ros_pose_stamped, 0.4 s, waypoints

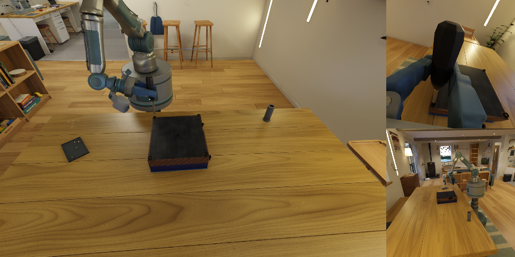R 455 101 1016, 0 96 -29, 100 0 -3, 31. Base. Camera 1224 226 1467, -74 7 -67, 7 100 2
pose: {position: {x: 0.4552, y: 0.1009, z: 1.0155}, orientation: {x: -0.574, y: -0.560, z: -0.416, w: 0.429}}
gripper: {position: 0.0312}
base: {forward: 0.0000, left: 0.0000, turn_left: 0.000}

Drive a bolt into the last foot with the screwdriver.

pose: {position: {x: 0.4550, y: 0.0995, z: 1.0118}, orientation: {x: -0.574, y: -0.560, z: -0.415, w: 0.430}}
gripper: {position: 0.0004}
base: {forward: -0.0001, left: -0.0001, turn_left: 0.000}
